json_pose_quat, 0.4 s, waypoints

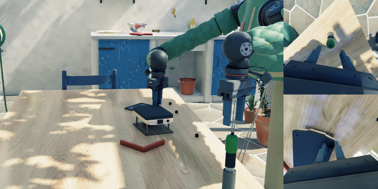R 625 140 103, 1 0 -100, -73 -68 -1, 24. L 535 906 253, 0 0 -100, 77 63 0, 60. Camera 951 1983 593, -13 -96 -24, -99 13 2
{"right": {"position": [0.625, 0.140, 0.103], "rotation": [0.003, -0.917, 0.398, -0.006], "gripper": 0.024}, "left": {"position": [0.535, 0.906, 0.253], "rotation": [0.000, -0.428, -0.904, -0.001], "gripper": 0.060}}

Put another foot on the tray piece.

{"right": {"position": [0.626, 0.140, 0.135], "rotation": [0.004, -0.917, 0.399, -0.006]}}
